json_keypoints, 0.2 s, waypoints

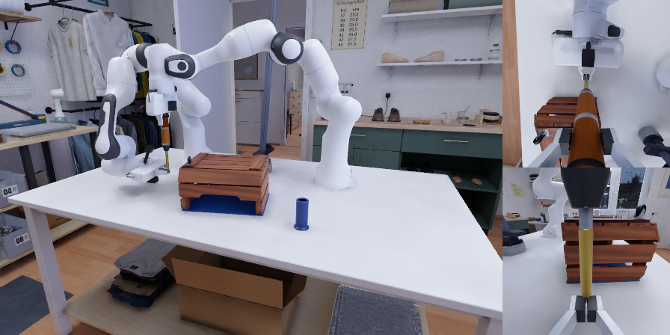R 420 -270 92, -18 98 -4, 98 18 0, 2. L 417 -258 301, 1 -3 -100, -97 -23 -1, 31. Camera 1372 523 468, -88 -38 -29, -39 92 -1
{"right": {"points": [441.3, -387.6, 97.2, 409.1, -271.6, 92.4, 430.7, -267.7, 92.5]}, "left": {"points": [415.2, -255.3, 420.9, 391.8, -264.2, 300.8, 441.4, -252.5, 301.1]}}

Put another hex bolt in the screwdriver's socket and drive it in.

{"right": {"points": [441.2, -387.5, 97.5, 401.6, -272.9, 93.0, 437.9, -266.3, 93.1]}, "left": {"points": [414.7, -255.7, 420.6, 406.9, -260.8, 300.6, 426.4, -256.2, 300.8]}}
